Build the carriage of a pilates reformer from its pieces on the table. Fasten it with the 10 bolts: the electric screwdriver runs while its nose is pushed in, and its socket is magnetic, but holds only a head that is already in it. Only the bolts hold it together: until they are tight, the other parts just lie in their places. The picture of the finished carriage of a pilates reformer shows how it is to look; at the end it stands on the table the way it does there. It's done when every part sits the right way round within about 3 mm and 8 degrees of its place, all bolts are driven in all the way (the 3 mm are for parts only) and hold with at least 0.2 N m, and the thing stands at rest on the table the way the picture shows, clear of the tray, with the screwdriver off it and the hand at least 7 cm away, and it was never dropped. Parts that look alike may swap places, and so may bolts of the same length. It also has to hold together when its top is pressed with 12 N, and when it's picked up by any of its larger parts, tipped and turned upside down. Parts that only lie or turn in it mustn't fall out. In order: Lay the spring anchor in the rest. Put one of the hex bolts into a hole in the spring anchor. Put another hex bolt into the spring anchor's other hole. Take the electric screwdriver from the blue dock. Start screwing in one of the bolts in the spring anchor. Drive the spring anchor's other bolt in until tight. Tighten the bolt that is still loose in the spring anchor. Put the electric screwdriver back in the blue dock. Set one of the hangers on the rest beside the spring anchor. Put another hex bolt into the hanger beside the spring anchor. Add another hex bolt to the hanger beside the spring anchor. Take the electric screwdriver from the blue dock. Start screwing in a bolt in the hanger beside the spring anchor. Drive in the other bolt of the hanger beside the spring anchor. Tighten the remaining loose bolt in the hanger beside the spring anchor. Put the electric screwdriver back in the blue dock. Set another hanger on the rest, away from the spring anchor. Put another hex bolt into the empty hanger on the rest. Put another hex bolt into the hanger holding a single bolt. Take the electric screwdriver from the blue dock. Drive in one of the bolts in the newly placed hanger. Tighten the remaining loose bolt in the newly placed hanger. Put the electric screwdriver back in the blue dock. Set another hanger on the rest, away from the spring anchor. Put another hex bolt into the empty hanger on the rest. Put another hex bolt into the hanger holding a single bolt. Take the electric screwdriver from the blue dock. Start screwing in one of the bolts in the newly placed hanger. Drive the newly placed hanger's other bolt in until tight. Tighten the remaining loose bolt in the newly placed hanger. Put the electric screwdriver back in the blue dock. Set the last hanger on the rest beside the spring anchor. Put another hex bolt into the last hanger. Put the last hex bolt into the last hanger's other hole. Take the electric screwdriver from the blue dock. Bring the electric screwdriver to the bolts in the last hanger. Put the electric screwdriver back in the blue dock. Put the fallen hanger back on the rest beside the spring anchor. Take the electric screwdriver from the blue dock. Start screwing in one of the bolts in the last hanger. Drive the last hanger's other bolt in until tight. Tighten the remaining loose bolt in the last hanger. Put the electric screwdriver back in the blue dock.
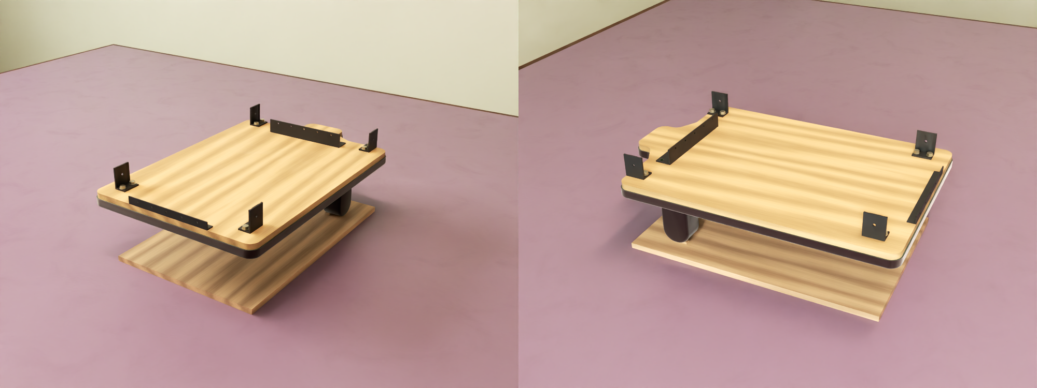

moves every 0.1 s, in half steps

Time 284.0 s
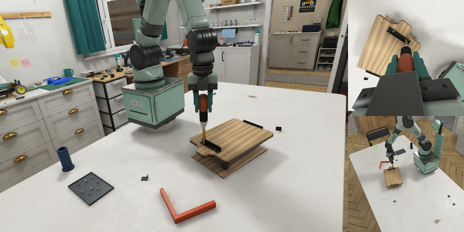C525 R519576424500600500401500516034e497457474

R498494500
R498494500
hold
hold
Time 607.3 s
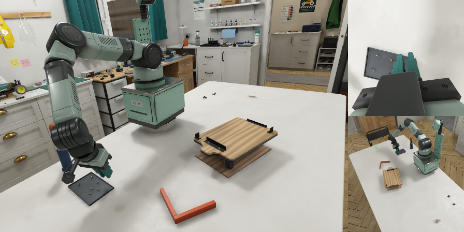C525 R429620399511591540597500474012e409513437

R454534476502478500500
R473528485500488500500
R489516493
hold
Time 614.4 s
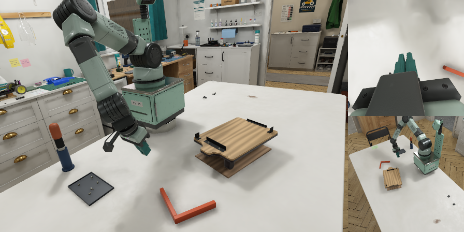C525 R467609418526591533578500438006e421492438

R592478547500526498500
R596478547500526498500
R596480547500526500500
R596480549500526500500
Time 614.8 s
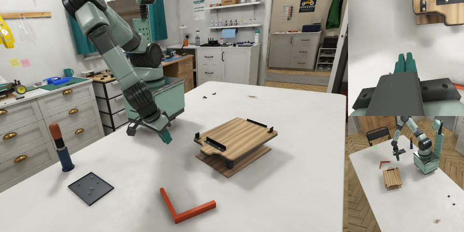C525 R485605426531591528567500425006e431484438

R592480547500526498500
R592480547500526498500
R594482549502526500500
R591484553502526500500
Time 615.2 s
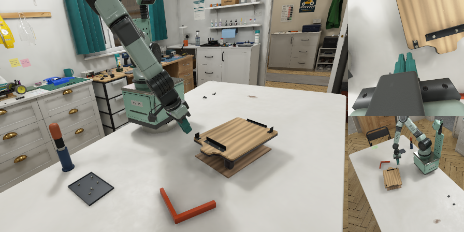C525 R507601437536591521549501413006e444478438

R591484553500526498500
R594486551500528498500
R594490547500528500500
R596496547500526500500
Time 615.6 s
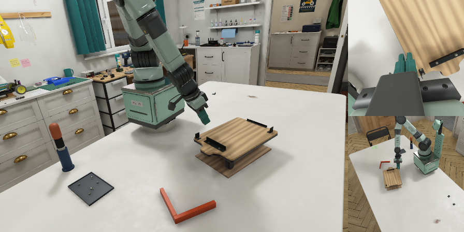C525 R527598448540591513531500405006e463473440

R594502547500526500500
R594504547500526498500
R592508547500526498500
R578518542500522500500
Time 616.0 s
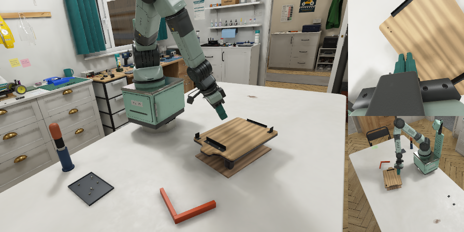C525 R546600457542590506512501401006e485473444

R567528537500520500500
R544532522498514500500
R521528512
R508516505
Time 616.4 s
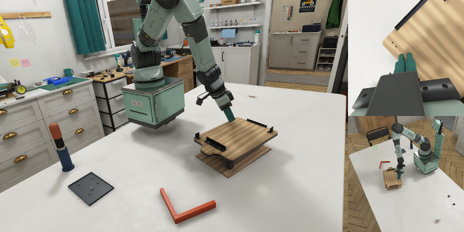C525 R554605461542591502504500400006e499478445

hold
R500500500
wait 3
R500502500
R500508500
R502510498
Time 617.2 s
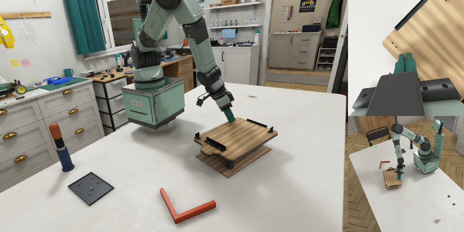C525 R555606461543590502504500400006e500479445

R502508498
R500506500
hold
R500500500500500500514
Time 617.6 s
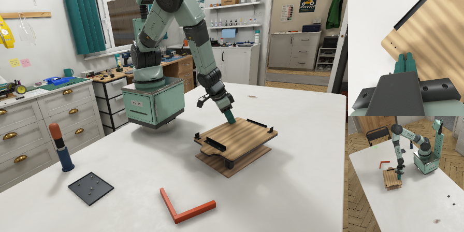C525 R555608461543590502505500400006e501480444

R500500500500500500507
R500500500
hold
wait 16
R500496500501500492500
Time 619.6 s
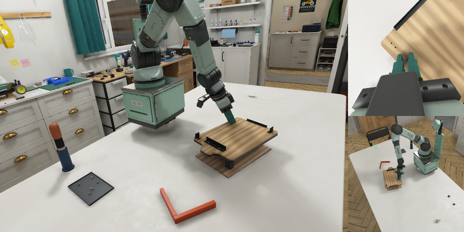C525 R555608461543590502505500400013e501480444

R498490500502500484500
R498488500502500476500
R500488500503500468500
R500492500501500464500
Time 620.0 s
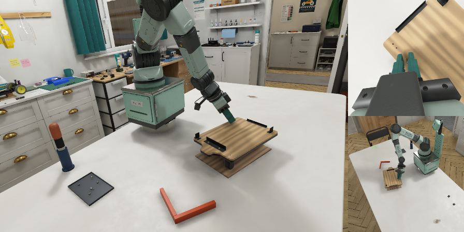C525 R554606461557582503504500400013e489488433

R498494500501500464500
R498496500504500462500
R498494500504502462500
R498496500501502464500
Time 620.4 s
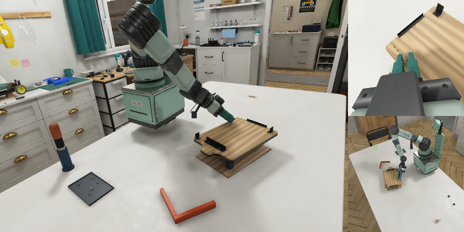C525 R554605461576565503504500400013e471506420

R496498500501500464500
R496498498502500462500e400622478
R498498498504500462500
R498500500503500466500
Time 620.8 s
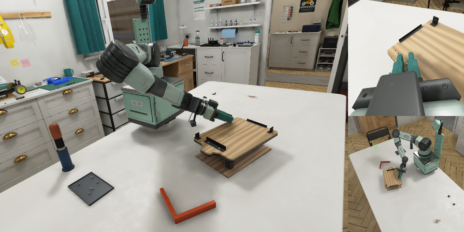C525 R554604461591542503504500400013e452530416

R496502500501500468500
R496500502500500476500
R498500502502500484500
R500500500501500490500
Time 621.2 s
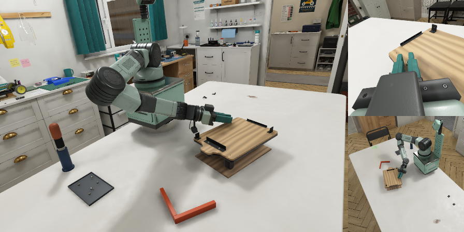C525 R553604461596526503503500400013e439547419

R500500500
hold
hold
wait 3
R500504500
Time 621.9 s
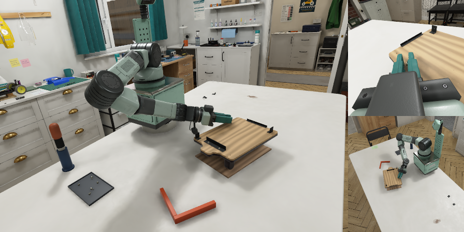C525 R553604461597524503503500400013e438549420

R502508500
R502508502
R500506502
hold
